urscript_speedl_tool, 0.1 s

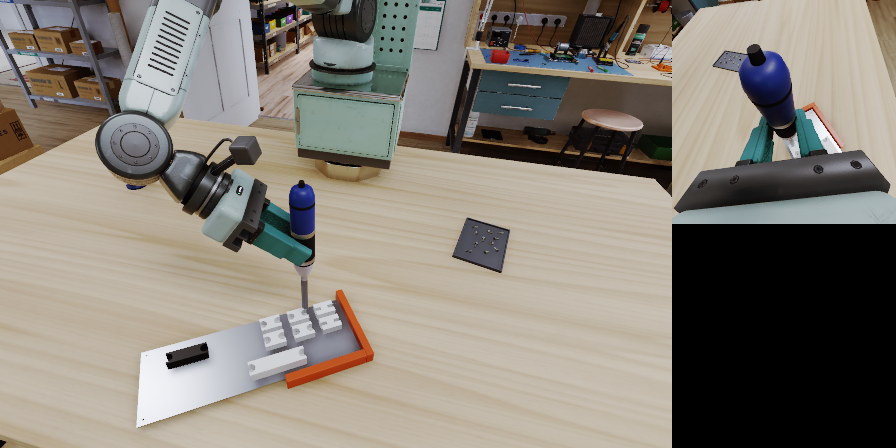R -40 320 366, 79 61 2, 2 0 -100, 32. Camera 1247, 2 61 79, 100 -3 0

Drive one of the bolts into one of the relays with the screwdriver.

speedl(in_tool([-0.020, -0.001, 0.014, 0.00, 0.00, 0.00]), a=5)
rq_move(254)
